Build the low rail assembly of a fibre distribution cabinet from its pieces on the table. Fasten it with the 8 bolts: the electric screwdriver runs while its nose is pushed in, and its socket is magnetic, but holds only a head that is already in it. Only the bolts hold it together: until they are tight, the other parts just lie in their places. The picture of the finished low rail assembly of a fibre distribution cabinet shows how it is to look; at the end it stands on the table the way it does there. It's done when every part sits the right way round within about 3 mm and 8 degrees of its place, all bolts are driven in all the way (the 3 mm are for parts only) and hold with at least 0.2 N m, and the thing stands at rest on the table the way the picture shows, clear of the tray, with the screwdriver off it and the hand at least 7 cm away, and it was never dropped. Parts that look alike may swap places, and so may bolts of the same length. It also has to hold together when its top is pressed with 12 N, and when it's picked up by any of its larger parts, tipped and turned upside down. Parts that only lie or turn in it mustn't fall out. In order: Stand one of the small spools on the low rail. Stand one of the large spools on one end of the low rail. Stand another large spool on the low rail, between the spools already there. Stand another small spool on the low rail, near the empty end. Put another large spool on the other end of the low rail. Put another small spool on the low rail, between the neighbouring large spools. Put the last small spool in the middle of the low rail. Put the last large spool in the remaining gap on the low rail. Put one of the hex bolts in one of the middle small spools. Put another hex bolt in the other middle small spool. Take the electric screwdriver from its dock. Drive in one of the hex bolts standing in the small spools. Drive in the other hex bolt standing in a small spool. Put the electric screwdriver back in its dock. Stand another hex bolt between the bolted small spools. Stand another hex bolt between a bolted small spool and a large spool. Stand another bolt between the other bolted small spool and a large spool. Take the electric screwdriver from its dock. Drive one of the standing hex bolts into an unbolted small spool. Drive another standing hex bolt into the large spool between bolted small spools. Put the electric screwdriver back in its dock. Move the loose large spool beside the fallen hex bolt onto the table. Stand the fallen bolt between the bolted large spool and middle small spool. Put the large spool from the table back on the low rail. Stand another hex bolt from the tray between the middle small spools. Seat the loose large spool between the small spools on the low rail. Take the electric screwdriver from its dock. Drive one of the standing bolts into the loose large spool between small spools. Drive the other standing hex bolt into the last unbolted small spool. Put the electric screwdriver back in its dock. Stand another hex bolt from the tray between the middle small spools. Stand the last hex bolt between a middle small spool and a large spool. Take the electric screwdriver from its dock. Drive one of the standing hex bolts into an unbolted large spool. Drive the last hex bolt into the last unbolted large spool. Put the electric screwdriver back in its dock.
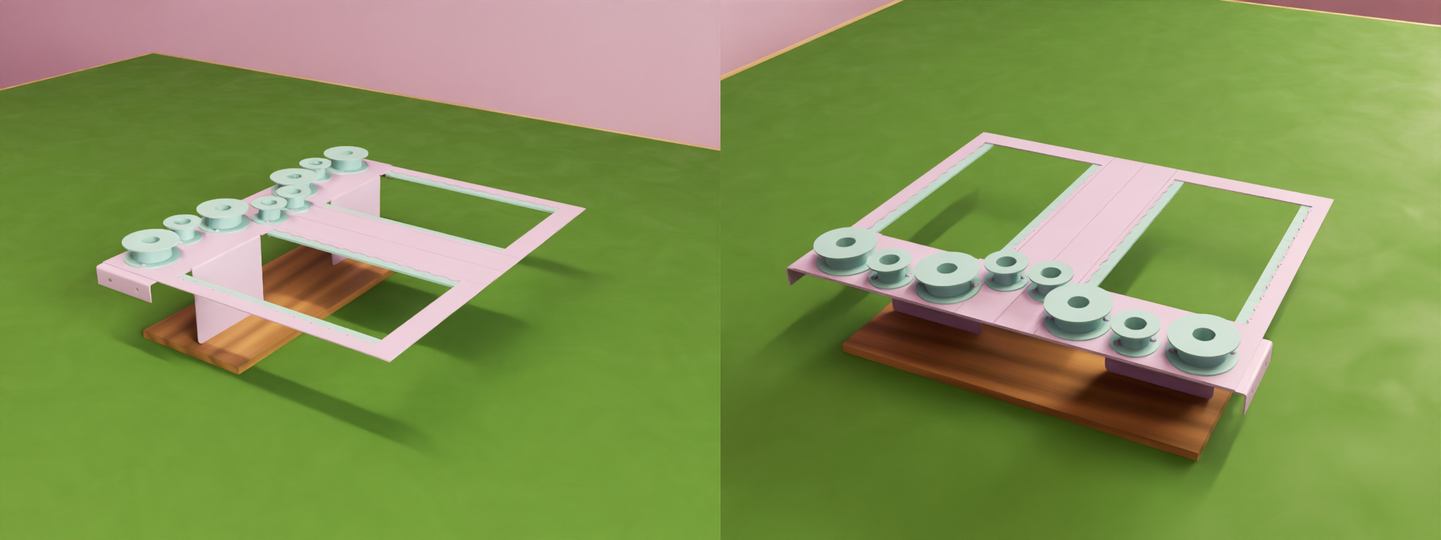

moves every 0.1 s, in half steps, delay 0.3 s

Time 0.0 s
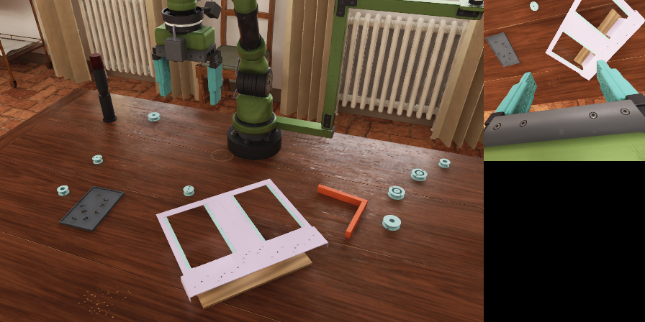C536 R475590428499600500594501465094e500552499

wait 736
R500496500
R500480500
R499472502503500500500
R497488508506500499500
R494514515508502499460
R491538523514502498460
R489556529521502495460
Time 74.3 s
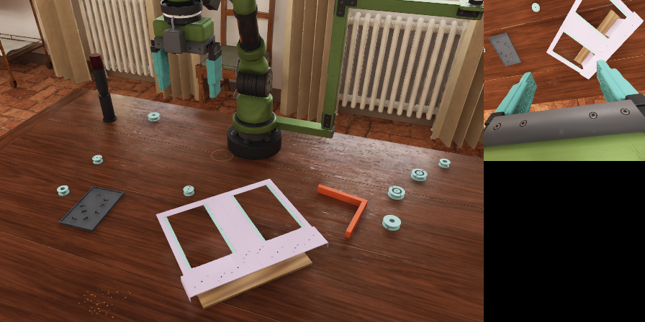C536 R475586428500600502594501465094e500552498

R489576536525504493500
R489588541527504492500
R487588542527504492470
R485586543528504491500
R484586540530504489500
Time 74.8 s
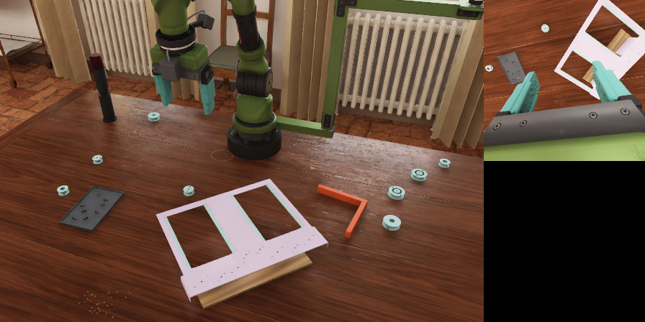C536 R473601436504598519593503463075e499553497

R484588537530504489500
R484588537527504489500
R484586537527506489500
R488586538526506487500
R491586538527504485500
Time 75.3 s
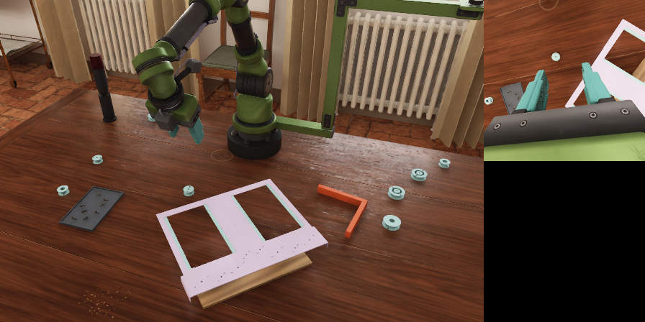C536 R469626447515588545592505461053e494556490

R491588538526504487500
R492588536525506486500
R492584533523506484500
R491576530522504486500
R491564523518504488500
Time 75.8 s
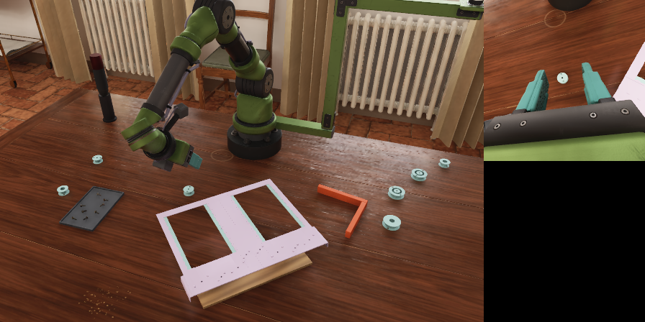C536 R466650458528571565590503457053e485566478

R494548515514504490500
R498534510507502493500
R501522506505502496500
R502510501
hold
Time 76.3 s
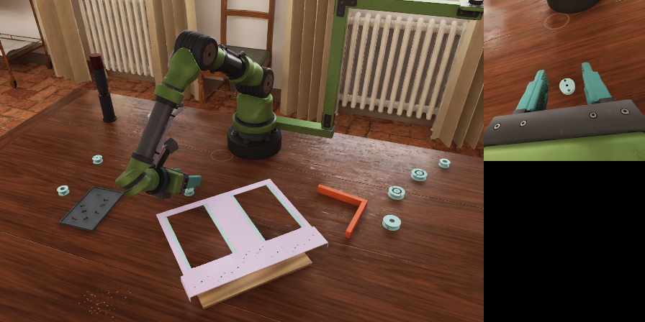C536 R464668465539554575589500454053e475582467

hold
hold
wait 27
R500508500
R498516499500498500500
R497522500
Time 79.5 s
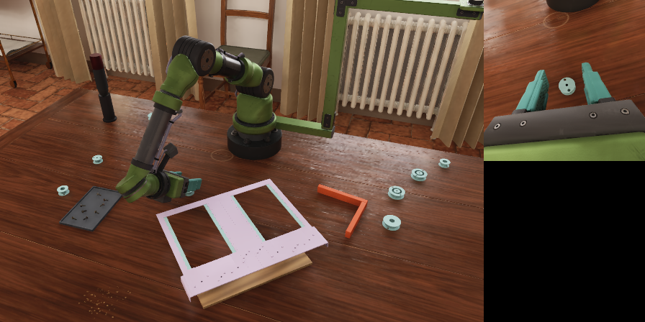C536 R464670465540553575588500453053e474584466

R497524500
R500520500
R500516500
R498510499
hold
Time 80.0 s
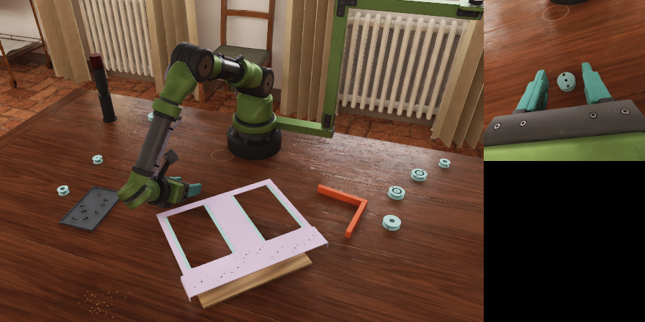C536 R463675465539553575589500454053e473587464

hold
R500500500500500500497
hold
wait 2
R500500500500500500497
hold
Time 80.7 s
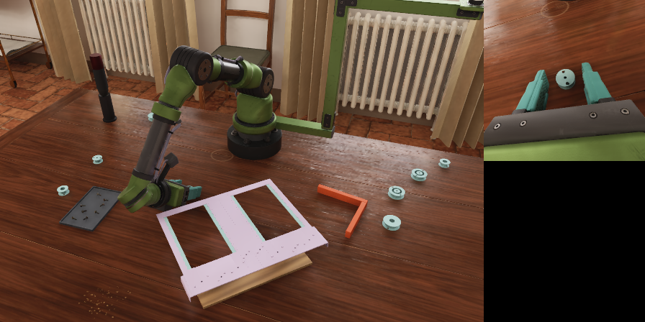C536 R463677465539553575589500454053e473589463

R500500500500500500497
hold
R500500500500500500497
hold
R500500500500500500497
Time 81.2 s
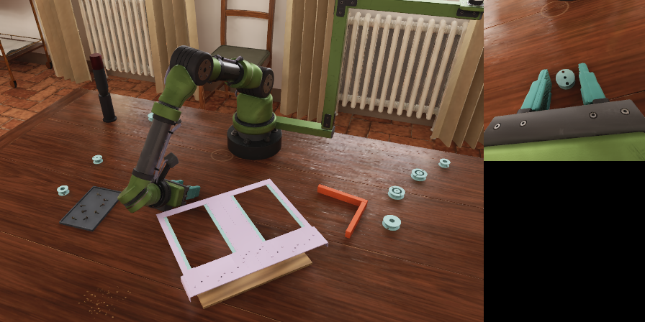C536 R463677465539553575589500454044e473589463

hold
R500500500500500500497
hold
R500500500500500500497
hold
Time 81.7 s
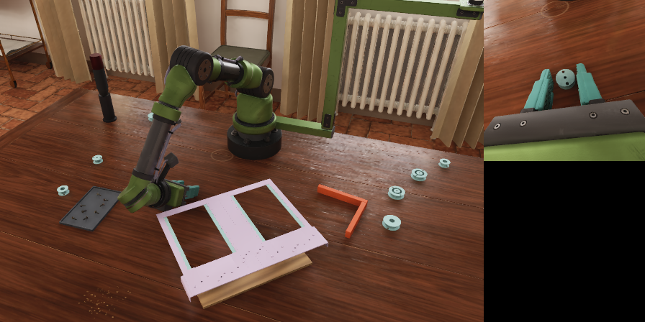C536 R463677465539553575589500454038e473589463

R500500500500500500497
hold
R500500500500500500497
hold
hold
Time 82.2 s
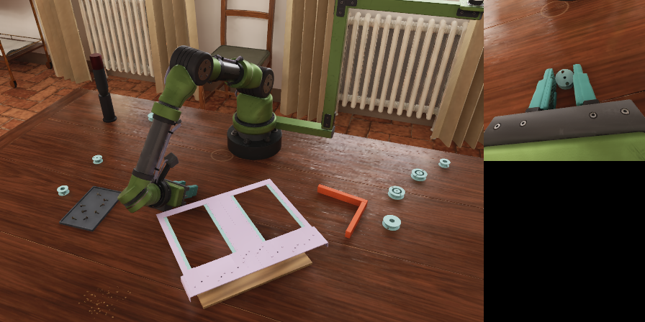C536 R463677465539553575589500454029e473589463

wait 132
R500498500499500502500
R500490500500502507500
R500482500500504514500
R496480499499510529500
R490482500501516544500
R487486505498520552500
R484490506497520554500
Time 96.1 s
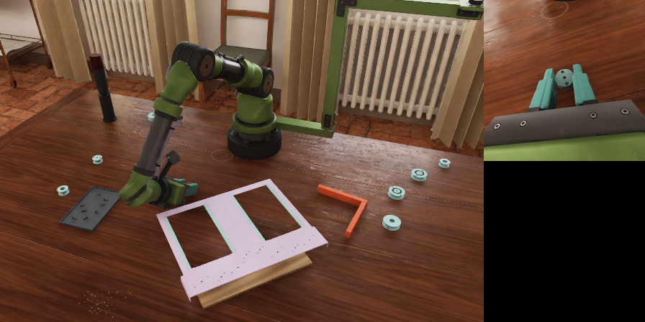C536 R463675465537555575588505453028e474586464

R481492506495522553500
R482494509495526553500
R480498511492528553500
R478500511489528551500
R477500508487528550500
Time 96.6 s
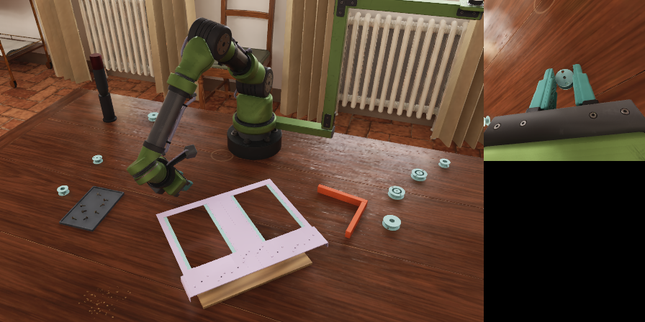C536 R460671466522569568570538439028e484575468

R477502508487530550500
R477504508486530549500
R477504508482530546500
R477504508481532545500
R477504508481532545500
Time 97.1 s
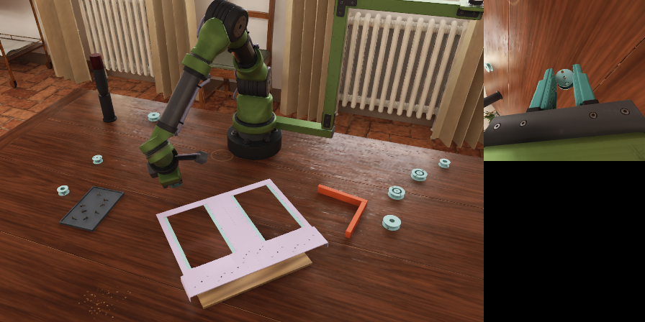C536 R453671469499582557522555420028e493567473

R478506507479532544500
R480510508475532543500
R481512506473532542500
R483512503474530538500
R489512502475526532500
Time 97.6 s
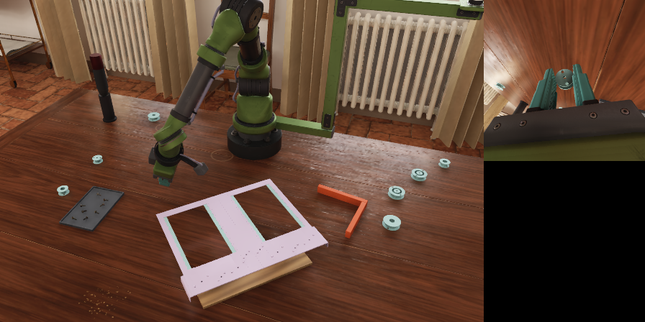C536 R447673471477587544475538411028e501564476

R494512501480520525500
R497510500487512515500
R497510500494506508504
hold
R500502500498500499500
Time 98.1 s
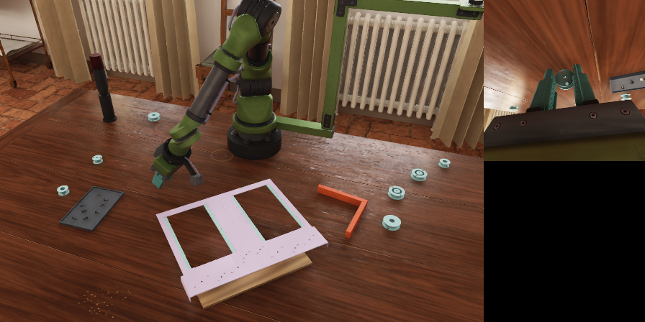C536 R443676472458585532445504417028e510565473

R500500500496500492500
R500500500490500486500
R500500500485500480500
R499500502483500476500
R499498502482500473500
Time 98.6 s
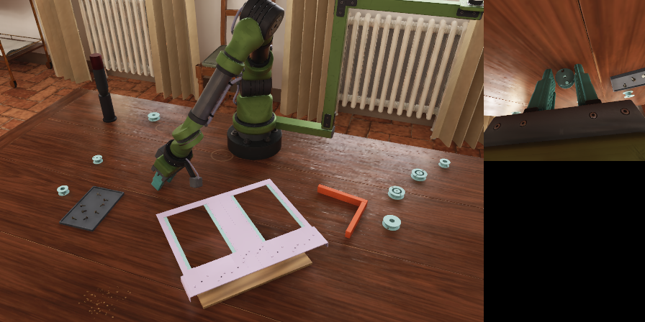C536 R443677472458586529443500418032e510565473

R499498502481500472500
R499498502481500472500
R497500500481500472500
R499500502479500471500
R499500502476500468500
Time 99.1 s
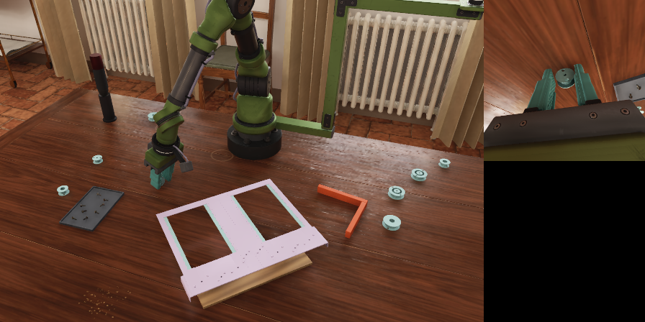C536 R443677472477596517442500418032e494558486

R497498500475500466500
R499498502475500466500
R499498502474500464500
R496498502471498461500
R496498502470498459500
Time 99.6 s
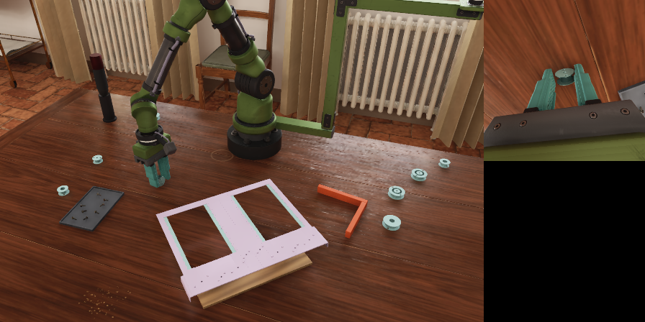C536 R442677473509599494442500419032e479558497

R499500502470500459500
R499500502470500459500
R497500500471500461500e435554516
R499500502475500466500e447554499
R499498502478500468500e457550492
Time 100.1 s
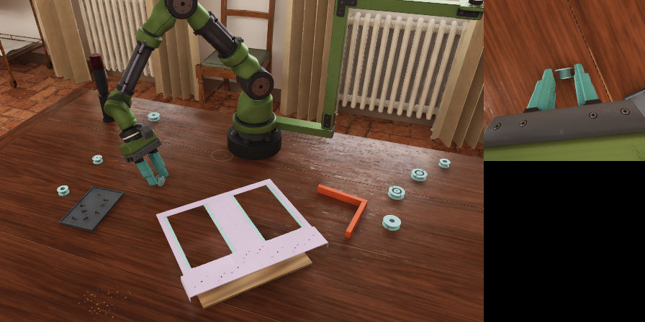C536 R442677473544584469442500418032e461566505

R499498502483500476500e467542492
R500500500487500484500e479532492
R500500500494500491500
hold
hold
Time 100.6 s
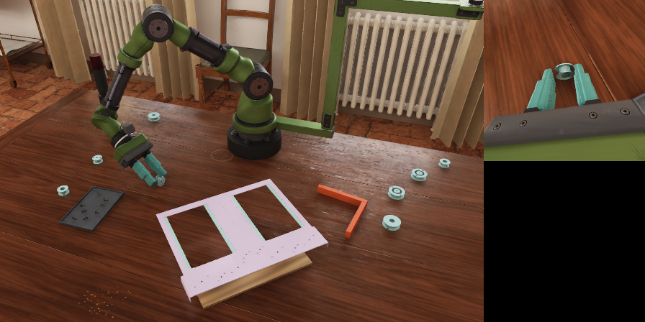C536 R441676474567557453442500418032e448580506

R500500500500500500500
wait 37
R501500498
R502500497500500500497
hold
hold
hold
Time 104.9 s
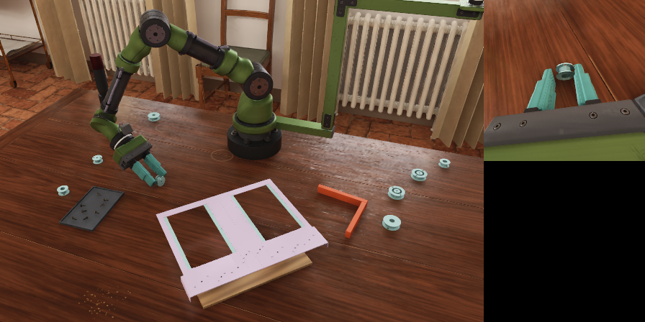C536 R441676474569553451442500418032e446582505

hold
R500500500500500500497
hold
hold
hold
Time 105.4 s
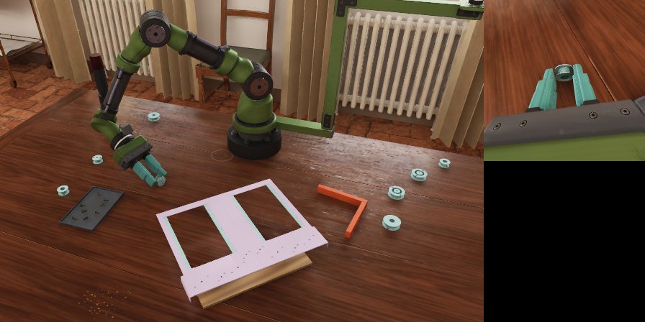C536 R442676473569553451442500418029e446582505

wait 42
R500494500499498502500
R503476500498494506500
R508454499497490515500
R519436497493484527500
R530424492490476535500
R540418484490470539500
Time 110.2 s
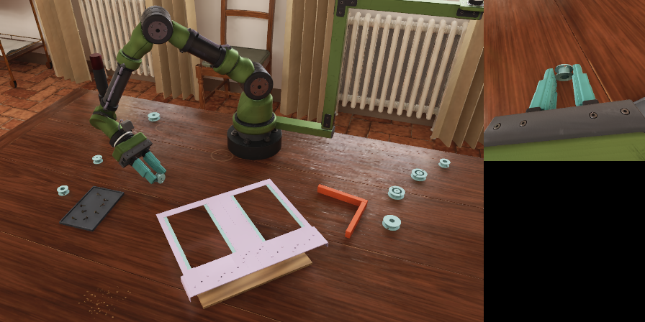C536 R442674473569554452444498417028e448580505

R548420480489470541500
R554428475490470539500
R558442465491468538500
R566462454488466538500
R573480444487464540500
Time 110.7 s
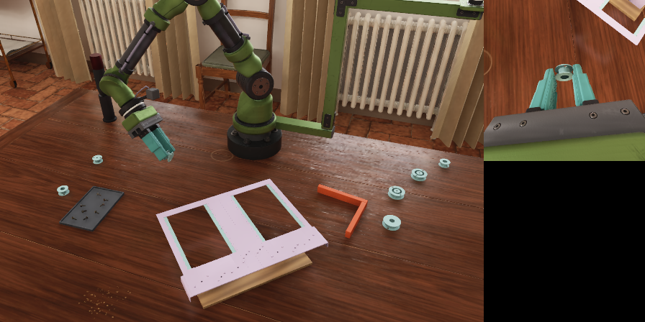C536 R452652469555574462472473408028e472558508

R575490435487464540500
R572496428487464540500
R565498421487462540500
R557500415487462540500
R552502407487462540500
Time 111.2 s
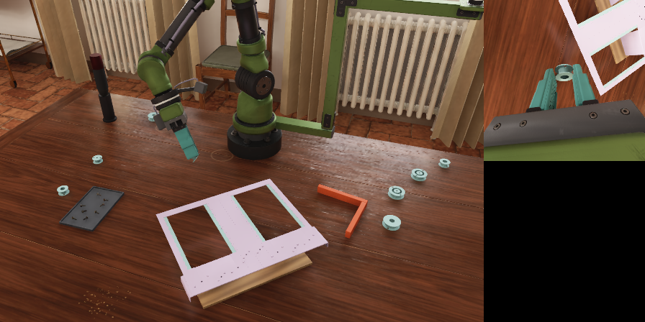C536 R471644454536588468517460410028e497549514

R548506404487462540500
R543508403487462540500
R540510401487462540500
R539516398486462541500
R539524398486462541500
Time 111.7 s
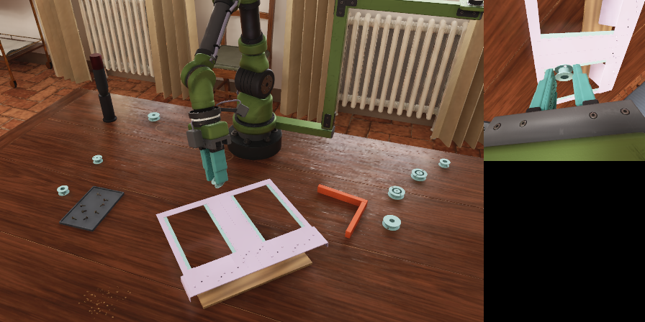C536 R487645429512593466562466429028e502549512

R539528403487462540500
R535532412488466538500
R525536432490472532500
R515536454491478523500
R503530475494488515500
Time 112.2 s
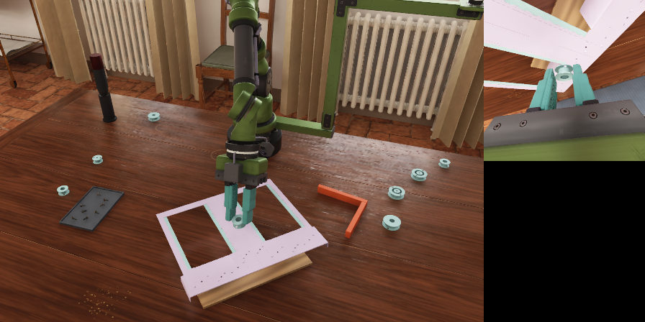C536 R499650402492589455592489462028e501554494

R497522491497494508500
hold
R496504502
hold
hold
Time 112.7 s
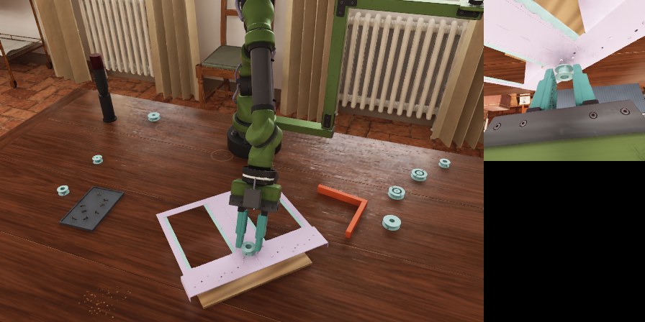C536 R502658393486585449597502476028e508559482

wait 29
R498502499
R496504499502502501500
R496506499
R499508502
R499508502
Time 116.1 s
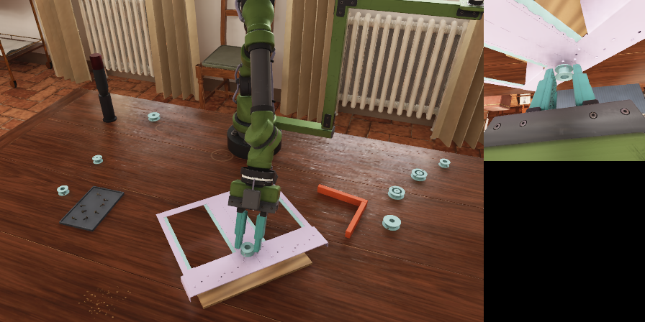C536 R502658394485585449597502476028e508559482

R502506501
R500506500
hold
hold
R500502500
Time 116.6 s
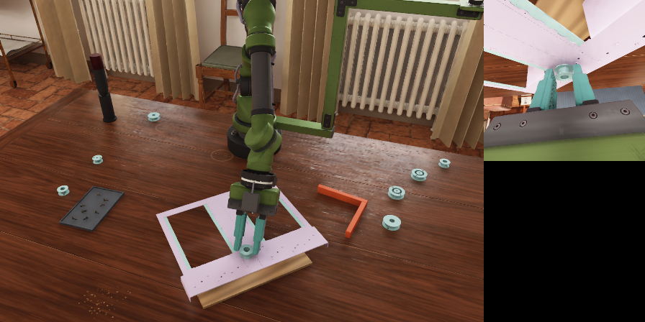C536 R501660394485585449597503475028e509560481

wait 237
R500502500500500500505
hold
hold
hold
hold
hold
R504492501
R504472501501498498500
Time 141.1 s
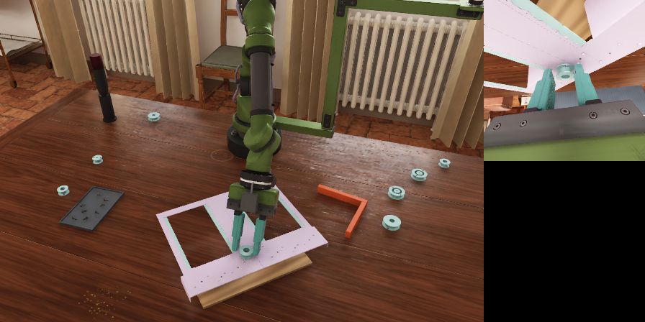C536 R501660394484585449597503475032e509560481

R511458505505498493500
R530458516511494488500
R554462531517490483532
R577464544523486477500
R592472554529484476500
R598480559532484478500
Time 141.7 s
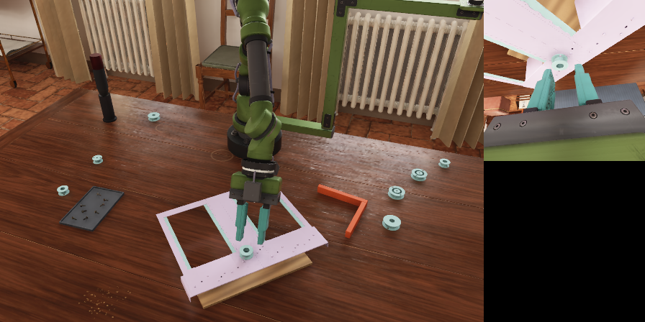C536 R504653396490587452597499477033e505557486

R600488560534486480500
R600494563535486481500
R599498564536486484500
R597500563536486486500
R595502564538486490500
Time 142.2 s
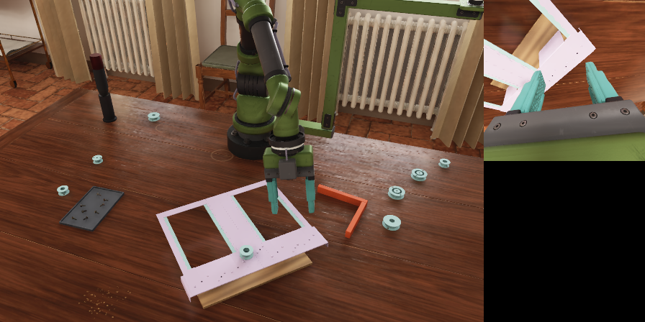C536 R526646409511596474598485487064e503555490

R592500567539484493500
R591498566537484496500
R596498562537484499500
R594500561539486503500
R586502562538486505500
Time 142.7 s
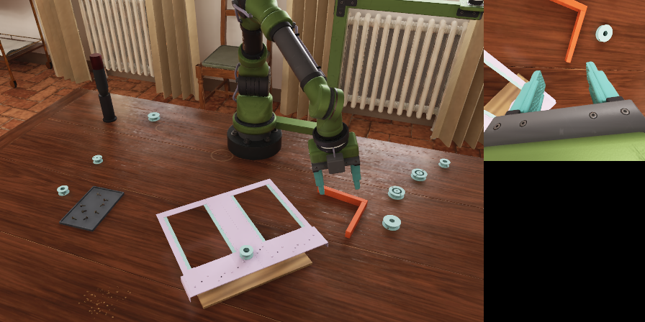C536 R553646426524596511597476493065e506559482

R580508560537484506500
R575516557536484508500
R571528552532484510500
R564540547531486512500
R555554543531484515500
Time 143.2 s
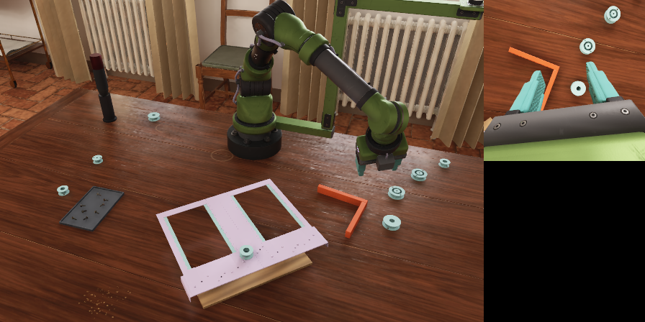C536 R578646444518586548598480499065e519571468

R547566540530482516500
R538568536527484517500
R528558527523488516500
R517544517516490511500
R509530509510492507500
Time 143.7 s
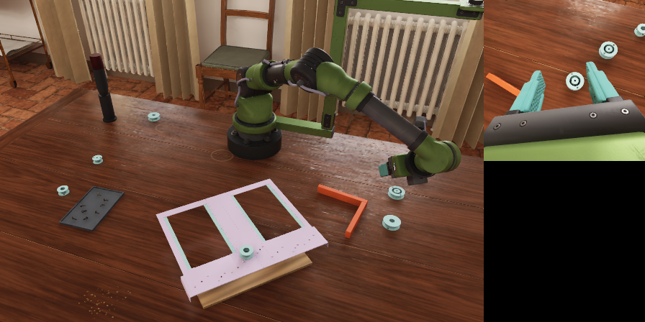C536 R597659459496566575599492512065e540594458

R503518502505496503500
R501508498
hold
hold
hold
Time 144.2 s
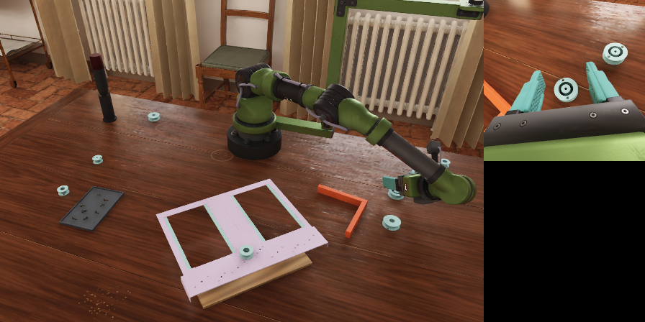C536 R601669463483554583598500520065e552613459

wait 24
R497506500
R497512500
R496518499
R498522499
R498520499
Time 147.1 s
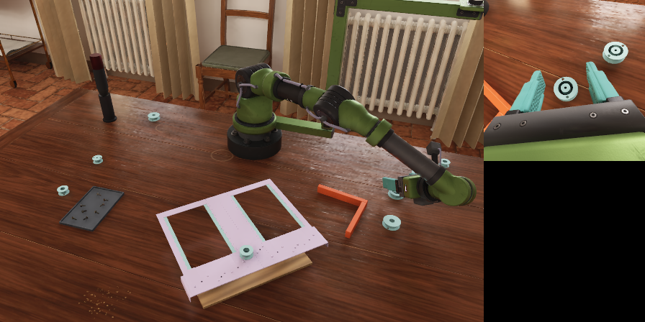C536 R601670463483553583598500520065e552613459

R500516500
R500512500
hold
hold
R500498500500500500497
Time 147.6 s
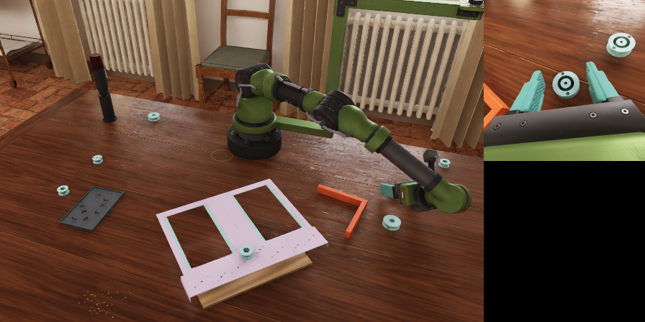C536 R600676463483553583598500520065e552616459

hold
hold
hold
R500500500500500500497
hold
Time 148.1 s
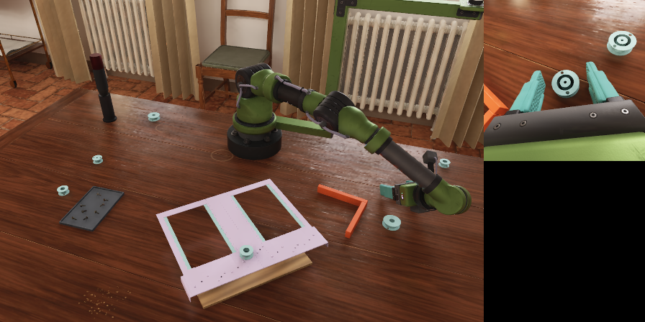C536 R600676463483553583598500520065e552616459

R500500500500500500497
hold
R500500500500500500497
hold
R500500500500500500497
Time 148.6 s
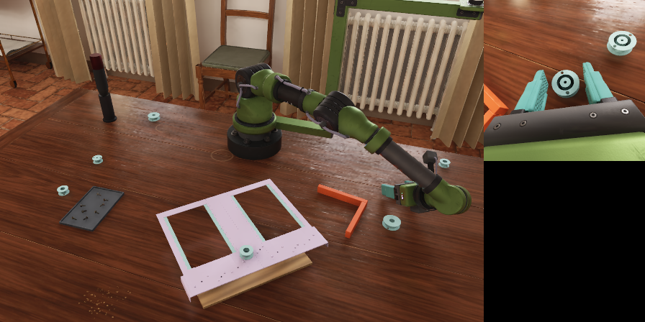C536 R600676463483553583598500520056e552616459

hold
R500500500500500500497
hold
R500500500500500500497
hold
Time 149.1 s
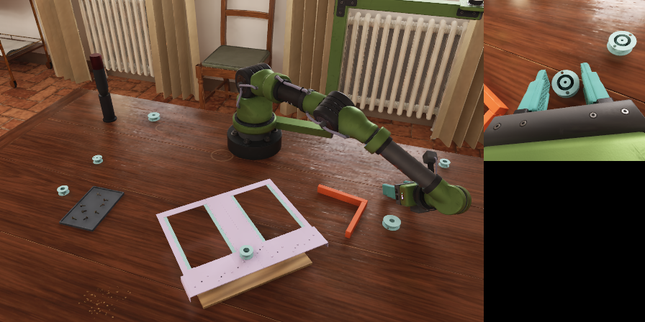C536 R600676463483553583598500520050e552616459

R500500500500500500497
hold
R500500500500500500497
hold
hold
